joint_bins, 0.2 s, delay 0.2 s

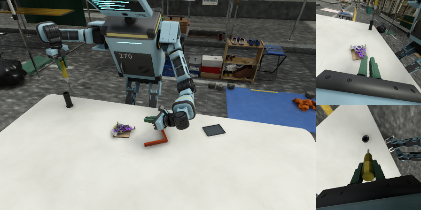R joints 120 72 -75 123 -77 106 -18, 385 -345 312, 0 0 -100, -95 33 0, 28. L joints 65 27 -20 58 103 -104 89, 534 213 125, -24 -91 -34, -97 26 0, 8. Torso joints 433. Base. Camera 1319 462 818, -79 -19 -59, -23 97 -1

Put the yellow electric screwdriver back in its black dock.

127 136 129 125 127 130 129 1 128 128 128 128 128 128 128 21 128 128 128 128
